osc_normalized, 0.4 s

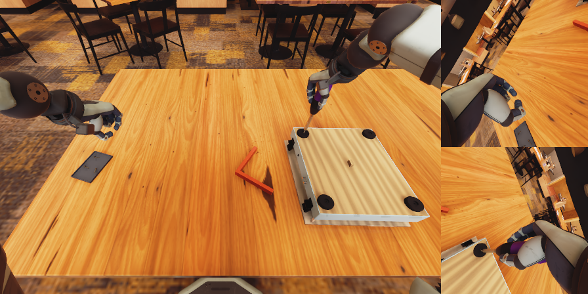R 596 -277 206, -5 -16 -99, 96 25 -9, 24, tips 13 16 105, 18 51 106, 3 54 106, -10 45 102. L 472 268 204, 0 0 -100, -97 26 0, 4, tips 14 -28 90, 15 -51 92, 5 -36 62, -8 -34 56. Base. Head 0 50. Camera 131 -1 556, 64 0 -77, 0 -100 0

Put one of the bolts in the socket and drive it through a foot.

[0.005, 0.013, -0.005, 0.000, 0.000, 0.000, 0.77, 0.000, 0.000, 0.000, 0.000, 0.000, 0.000, 0.000, 0.000, 0.000, 0.000, 0.000, 0.000, 0.000, 0.000, 0.000, 0.000, 0.000, 0.000, 0.91, 0.000, 0.000, 0.000, 0.000, 0.000, 0.000, 0.000, 0.000, 0.000, 0.000, 0.000, 0.000, 0.000, 0.000, 0.000, 0.000, 0.000]
